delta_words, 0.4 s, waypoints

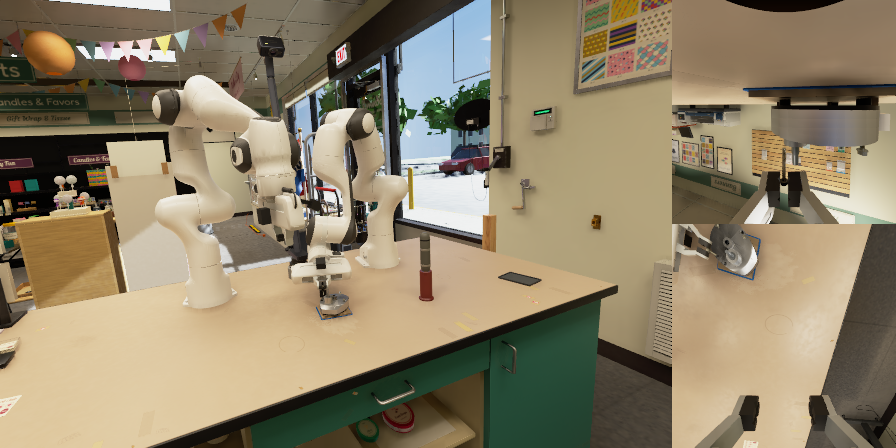R -140 178 808, 3 100 2, 51 0 -86, 42. L -71 392 1038, 7 33 -94, 100 0 8, 6. Camera 1227, -1 18 98, 100 7 0

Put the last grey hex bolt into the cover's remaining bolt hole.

R right 0 tipaway 0 L down 9 away 2 tipaway 0 close 6
